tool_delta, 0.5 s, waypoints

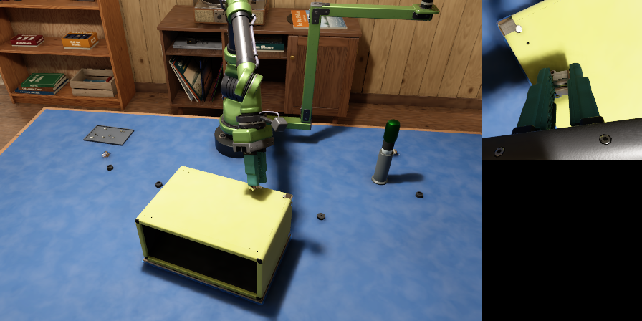R 29 625 739, 8 89 -45, -61 -31 -73, 18. Camera 814, -1 61 79, 100 1 0

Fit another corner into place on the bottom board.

R463514479510500431497
